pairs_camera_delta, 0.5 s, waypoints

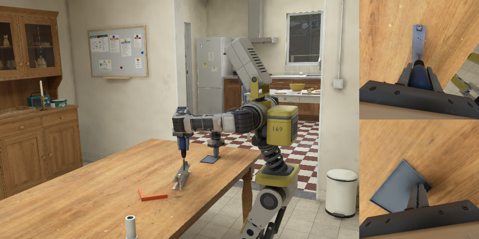R 250 250 2345, 3 98 20, 85 -13 50, 2. L 22 163 1954, 4 98 20, 94 4 -34, 36. Base. Camera 1481, -4 -98 -19

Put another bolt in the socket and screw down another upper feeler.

R: position x=+0 y=+0 z=+0 grip=-2 | L: position x=+1 y=+1 z=-1 rotation rx=+0.2 ry=+0.0 rz=+0.0 grip=-9 | base forward=+0 left=+0 turn_left=+0.0
